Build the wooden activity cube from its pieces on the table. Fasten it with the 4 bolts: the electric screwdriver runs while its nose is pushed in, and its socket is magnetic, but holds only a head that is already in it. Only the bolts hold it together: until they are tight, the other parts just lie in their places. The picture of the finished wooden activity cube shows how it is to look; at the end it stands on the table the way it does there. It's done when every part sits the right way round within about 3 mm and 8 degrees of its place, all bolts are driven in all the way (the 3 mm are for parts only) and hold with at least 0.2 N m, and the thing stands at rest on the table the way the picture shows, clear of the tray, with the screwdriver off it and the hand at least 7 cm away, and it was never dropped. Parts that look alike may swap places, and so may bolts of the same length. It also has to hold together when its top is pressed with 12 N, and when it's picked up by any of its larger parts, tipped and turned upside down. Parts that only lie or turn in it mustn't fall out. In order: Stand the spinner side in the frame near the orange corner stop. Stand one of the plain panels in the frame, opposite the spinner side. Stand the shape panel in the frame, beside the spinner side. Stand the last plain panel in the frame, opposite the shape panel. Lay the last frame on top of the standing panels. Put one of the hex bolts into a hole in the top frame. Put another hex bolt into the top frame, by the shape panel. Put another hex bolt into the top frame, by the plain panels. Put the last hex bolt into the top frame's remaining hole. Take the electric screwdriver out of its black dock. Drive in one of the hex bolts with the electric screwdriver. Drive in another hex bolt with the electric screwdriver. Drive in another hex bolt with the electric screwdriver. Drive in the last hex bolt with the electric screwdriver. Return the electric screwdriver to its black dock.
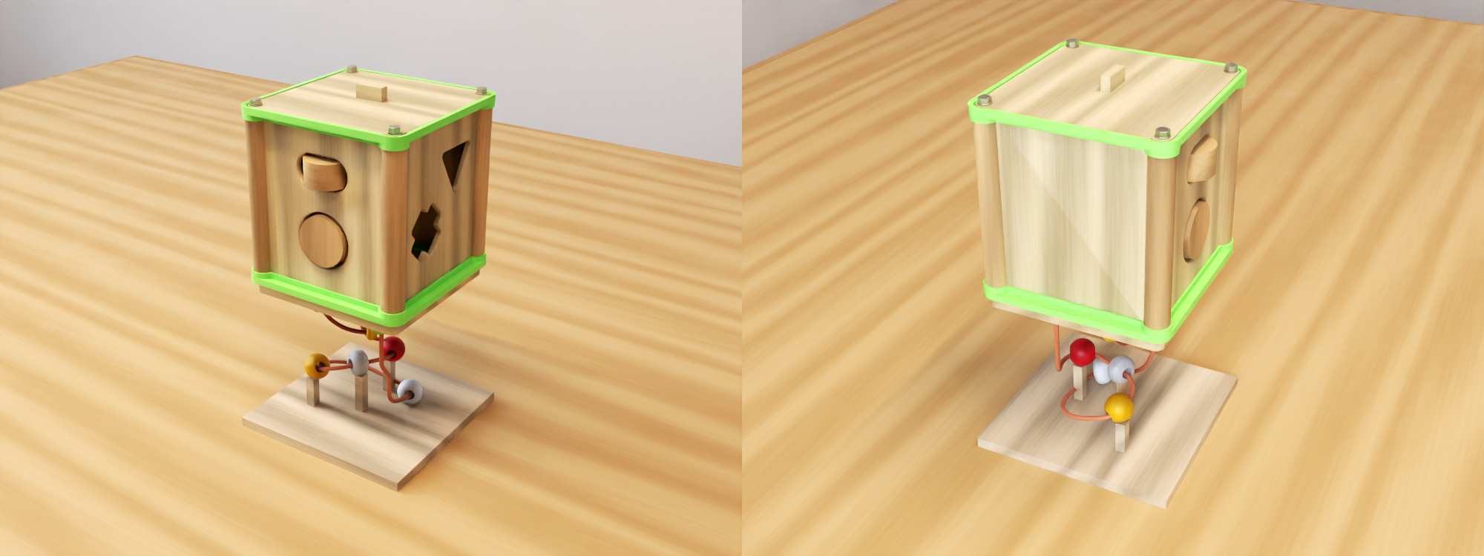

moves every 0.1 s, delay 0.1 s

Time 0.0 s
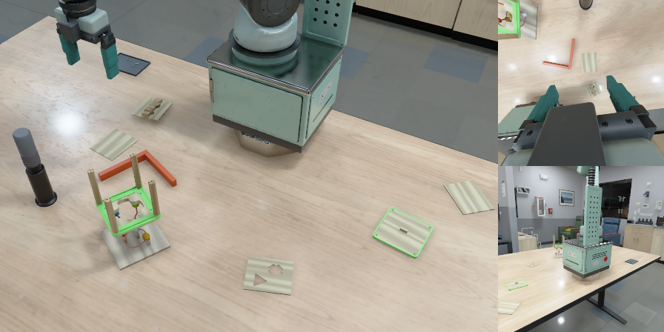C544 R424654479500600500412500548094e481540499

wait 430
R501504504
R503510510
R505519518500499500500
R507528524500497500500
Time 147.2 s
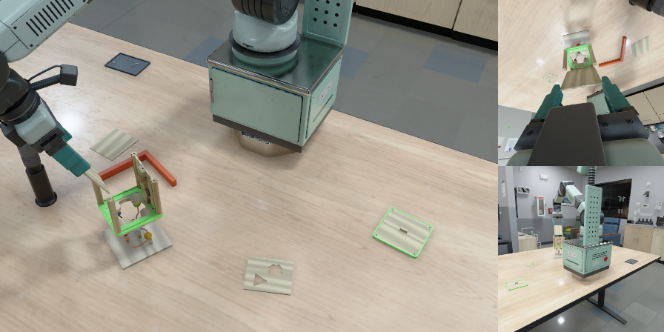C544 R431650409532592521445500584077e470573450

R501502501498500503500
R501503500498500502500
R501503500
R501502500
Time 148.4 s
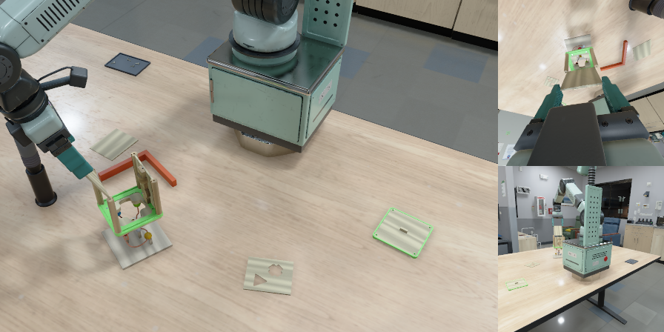C544 R431651408528594518446500584077e472570450

R498501500500501500500
R499501500
R499501500
R499500500500500501500
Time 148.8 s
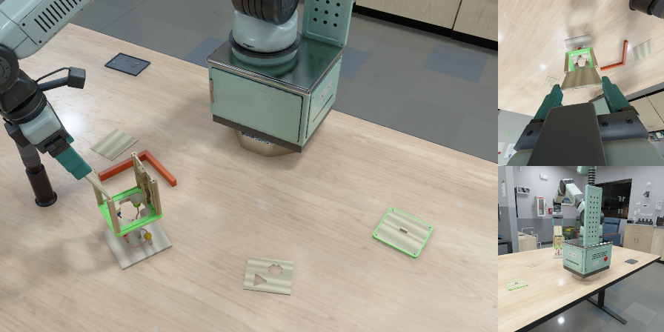C544 R431651408528594518447500585077e472571450

R500500501499499502500
R501500501498499503500
R503499501497498504500
R504499502497498506500
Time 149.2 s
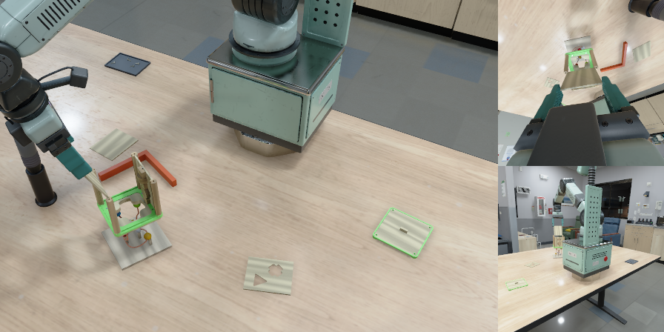C544 R431652408526595517446500584077e473569451

R504499503496498506500
R503499503496498505500
R503500502497499504500
R502500501498501503500
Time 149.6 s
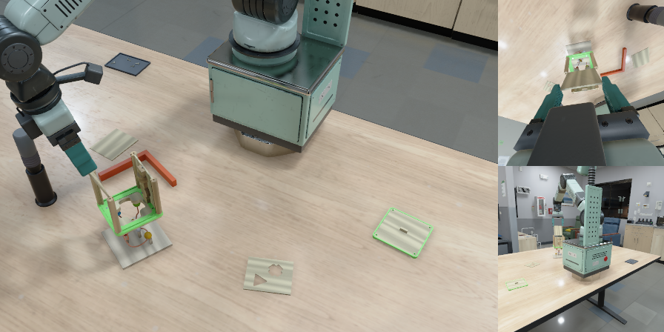C544 R433651409518598512444500583077e478563454

R501500502499502503500
R501500502499503502500
R501500502499502502500
R502500501498501502500
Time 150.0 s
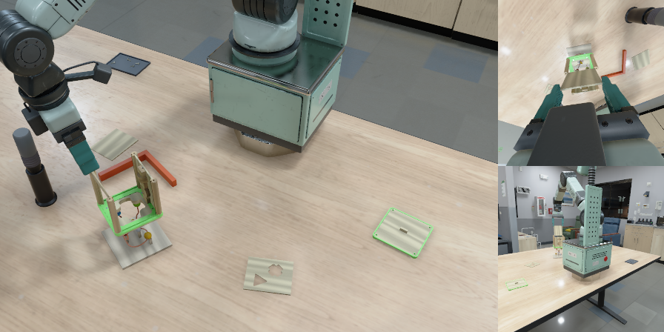C544 R433651410514599509446500584077e480560456

R502500501498501503500
R503500501497500504500
R503500501497499505500
R504500502496498505500
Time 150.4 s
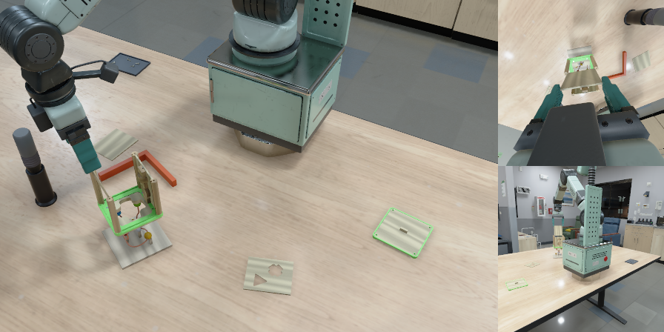C544 R434651411509599506446500584077e483557457

R505500503495497506500
R506500504495498507500
R506500504495499508500
R505501504495499507500
